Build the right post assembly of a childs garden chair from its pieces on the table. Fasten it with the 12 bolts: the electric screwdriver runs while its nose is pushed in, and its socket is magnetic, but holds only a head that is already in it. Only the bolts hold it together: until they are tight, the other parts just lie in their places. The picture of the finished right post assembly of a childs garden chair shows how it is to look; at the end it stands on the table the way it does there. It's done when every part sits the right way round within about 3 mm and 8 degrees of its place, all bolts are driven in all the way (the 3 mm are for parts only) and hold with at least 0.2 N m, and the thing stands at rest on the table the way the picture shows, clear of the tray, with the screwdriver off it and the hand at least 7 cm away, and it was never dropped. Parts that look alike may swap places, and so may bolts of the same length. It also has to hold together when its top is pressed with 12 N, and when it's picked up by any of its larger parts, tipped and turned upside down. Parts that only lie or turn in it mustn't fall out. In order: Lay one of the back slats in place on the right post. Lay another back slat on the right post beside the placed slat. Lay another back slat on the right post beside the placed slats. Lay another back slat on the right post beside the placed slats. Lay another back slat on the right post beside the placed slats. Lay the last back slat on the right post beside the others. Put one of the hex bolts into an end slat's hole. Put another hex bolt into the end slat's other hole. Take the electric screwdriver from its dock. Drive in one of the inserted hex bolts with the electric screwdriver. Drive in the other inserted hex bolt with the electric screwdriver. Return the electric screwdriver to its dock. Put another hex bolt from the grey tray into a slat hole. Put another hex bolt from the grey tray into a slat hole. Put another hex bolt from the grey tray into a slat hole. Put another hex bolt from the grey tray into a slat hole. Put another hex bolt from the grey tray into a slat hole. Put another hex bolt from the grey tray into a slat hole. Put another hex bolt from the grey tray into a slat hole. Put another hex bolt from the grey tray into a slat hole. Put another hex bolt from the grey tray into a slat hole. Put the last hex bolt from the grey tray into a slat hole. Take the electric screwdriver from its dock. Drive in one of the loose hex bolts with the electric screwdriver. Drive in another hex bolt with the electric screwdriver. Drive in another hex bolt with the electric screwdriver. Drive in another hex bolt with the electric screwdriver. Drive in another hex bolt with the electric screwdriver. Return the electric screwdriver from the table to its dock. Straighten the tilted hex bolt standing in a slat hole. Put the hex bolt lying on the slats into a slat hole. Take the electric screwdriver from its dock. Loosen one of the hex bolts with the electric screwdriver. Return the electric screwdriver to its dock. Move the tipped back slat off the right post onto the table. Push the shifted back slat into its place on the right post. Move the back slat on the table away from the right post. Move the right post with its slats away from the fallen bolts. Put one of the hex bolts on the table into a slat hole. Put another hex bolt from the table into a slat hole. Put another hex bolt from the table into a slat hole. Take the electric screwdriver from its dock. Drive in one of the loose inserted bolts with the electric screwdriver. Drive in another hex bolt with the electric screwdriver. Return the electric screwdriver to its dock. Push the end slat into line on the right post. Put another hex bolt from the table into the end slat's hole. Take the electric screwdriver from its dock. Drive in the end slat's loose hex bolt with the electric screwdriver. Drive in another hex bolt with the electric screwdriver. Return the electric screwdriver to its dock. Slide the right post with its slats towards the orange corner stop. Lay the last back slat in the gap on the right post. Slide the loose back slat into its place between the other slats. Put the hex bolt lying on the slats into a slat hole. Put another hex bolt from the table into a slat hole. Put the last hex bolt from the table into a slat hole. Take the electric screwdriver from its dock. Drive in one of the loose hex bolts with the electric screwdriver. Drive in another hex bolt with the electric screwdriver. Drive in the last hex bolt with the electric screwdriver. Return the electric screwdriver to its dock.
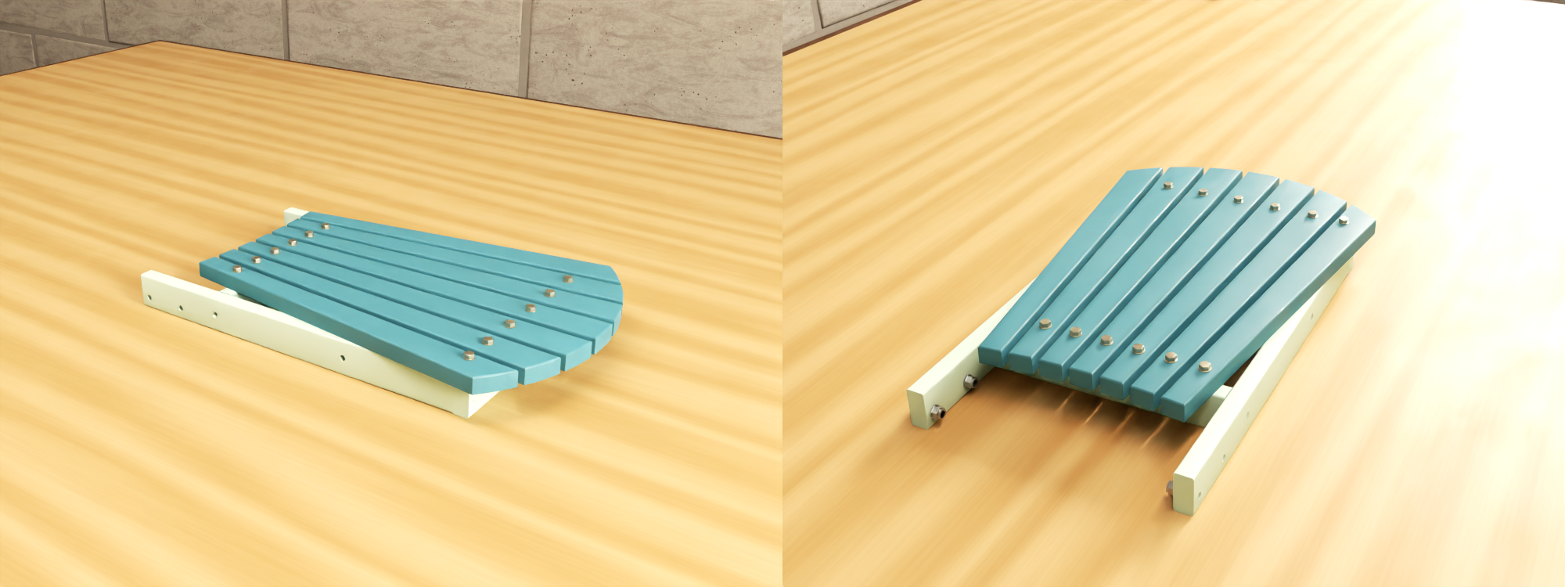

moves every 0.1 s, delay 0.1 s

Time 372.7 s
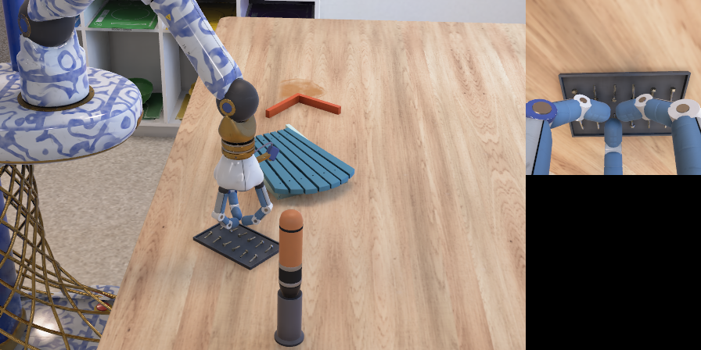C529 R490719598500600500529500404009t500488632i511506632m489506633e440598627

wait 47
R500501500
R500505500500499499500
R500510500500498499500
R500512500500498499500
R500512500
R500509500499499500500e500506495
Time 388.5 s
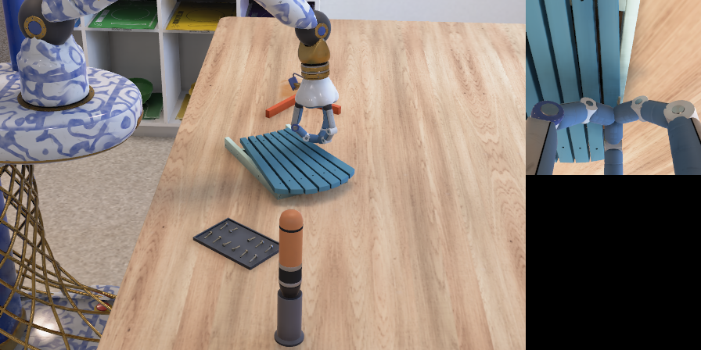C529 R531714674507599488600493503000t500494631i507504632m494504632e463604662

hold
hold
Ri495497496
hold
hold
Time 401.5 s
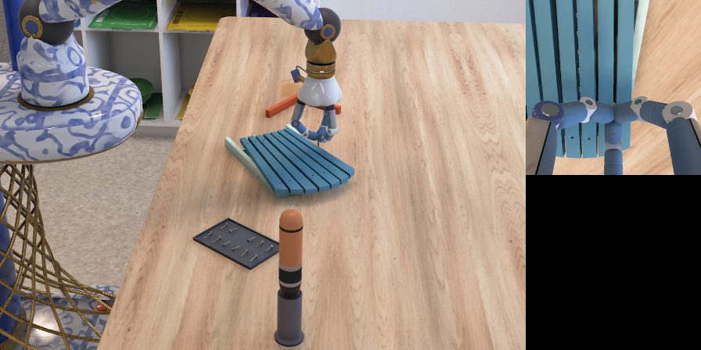C529 R531710665499600500600501503000t500493633i507504633m493504633e462607652

R512500469500501500500
R511500472
R509500477
R507501481
R505503487
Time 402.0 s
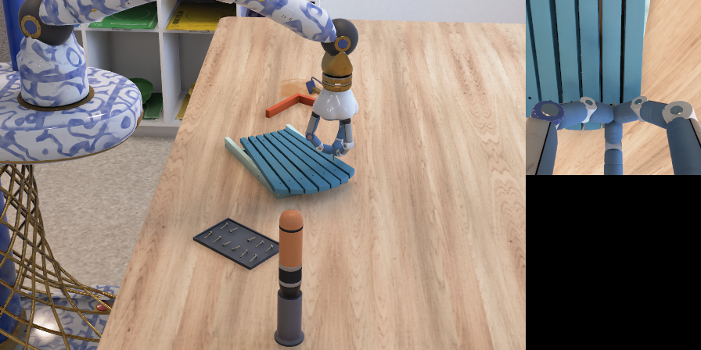C529 R538710651499600500600501502000t500493633i507504633m493504633e464614648

R503506492i492496494
R502505497
Rt500507495
hold
hold
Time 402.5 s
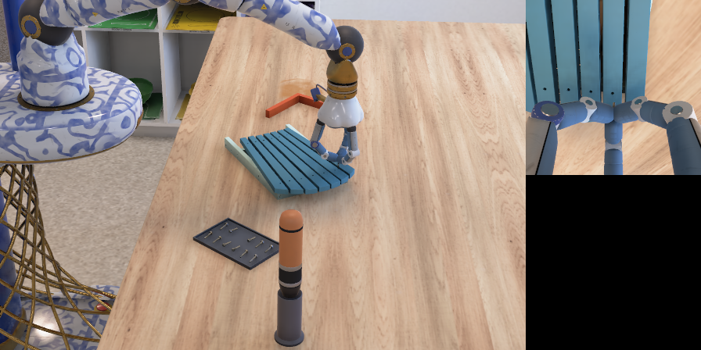C529 R539712648499600500600501502000t500493633i507504633m493504633e465616647

hold
hold
hold
R500500500500501500500
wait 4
Rm509496493
hold
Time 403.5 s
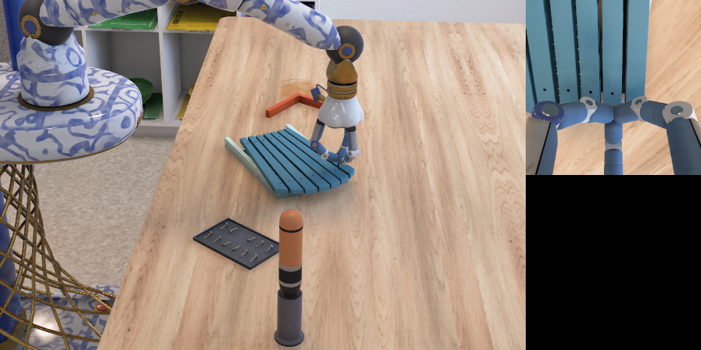C529 R539712648499600500600501501000t500493633i507504633m493504633e465616648

hold
Ri493496495
R499500501t500507494
R497501502
R496501503
R496501504
R497502503
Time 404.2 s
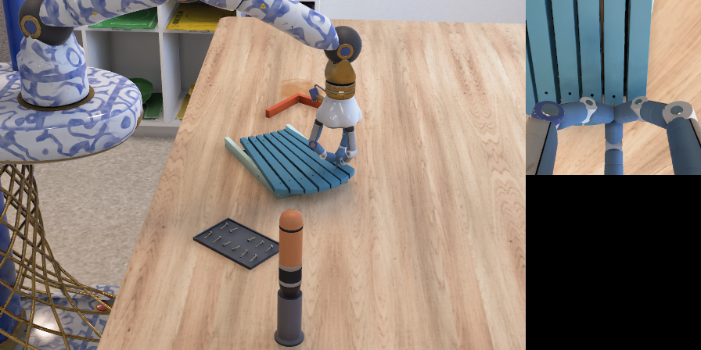C529 R538712649499600500600501501000t500493633i507504633m493505633e465615648

R499502501
R500502500
hold
R500501500
R500502500
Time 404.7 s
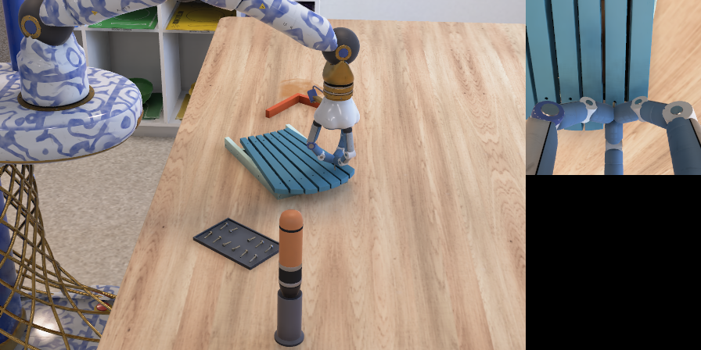C529 R538713650499600500600501501000t500493633i507504633m493505633e465615648

Rm509495493e499503496
R500501500
R500500500e501499502
hold
R500500500
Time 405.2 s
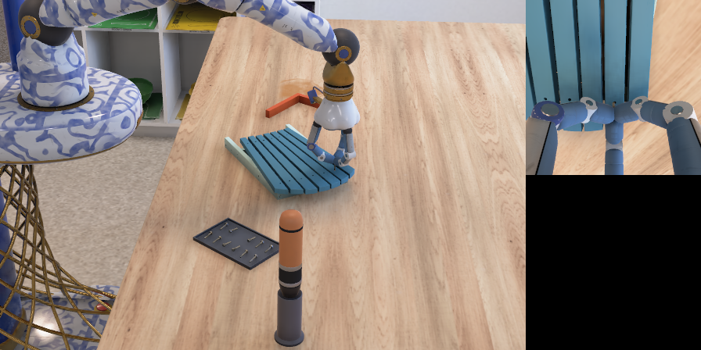C529 R538714650499600500600501501000t500493633i507504633m493505633e465616647

Ri492496495
hold
hold
Rt500506496i491495493m508494494
Ri491494493
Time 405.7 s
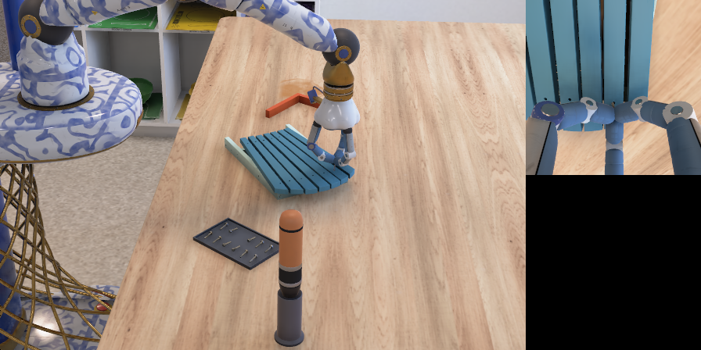C529 R538714650499600500600501501000t500493632i507505634m494505633e465615648

Rt500505497i491494492
hold
hold
hold
hold
Rm508495494
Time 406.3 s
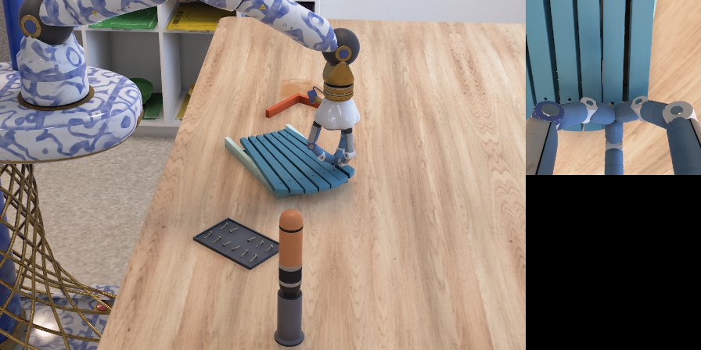C529 R538714650499600500600501501000t500493632i507505634m494504633e465615648

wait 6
Rt500505497
Ri490494491
R500499500
R500498500m508496494
R500496500
R500495499
R501496498
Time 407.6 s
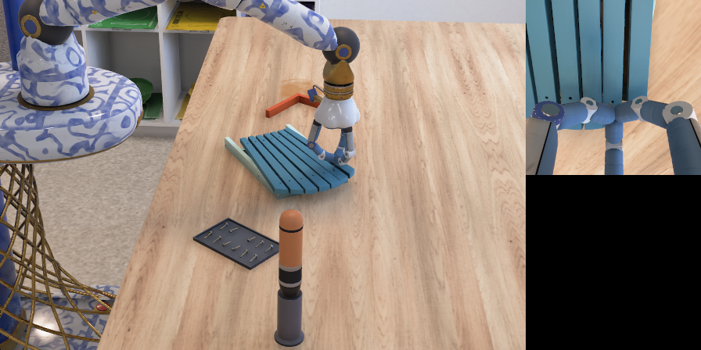C529 R538713649499600500600501501000t500493632i507504634m494504633e465615648

R501497497
R501498497
hold
hold
hold
R500500500
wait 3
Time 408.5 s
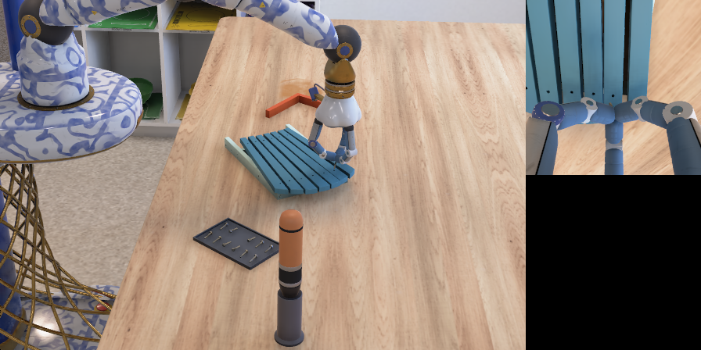C529 R538712648499600500600501501000t500493632i507504634m494504633e465615647

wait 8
Rt500504497
Ri490494490
Rm508497494
hold
Rt500505497i490494491
hold
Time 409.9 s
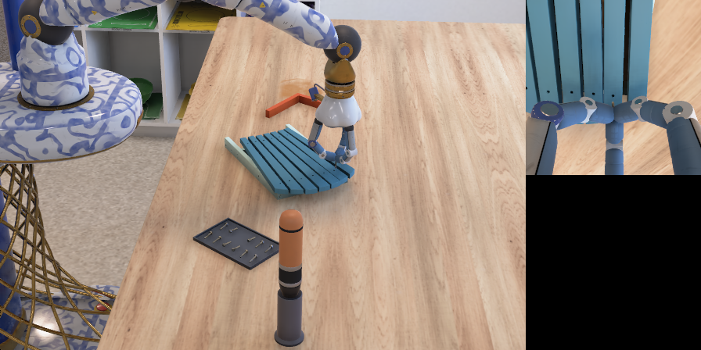C529 R538712648499600500600501501000t500493633i507504633m494505633e465615647

hold
hold
hold
Ri490495492
Rm507496495
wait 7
Rm507495495
Rm507495494
hold
hold
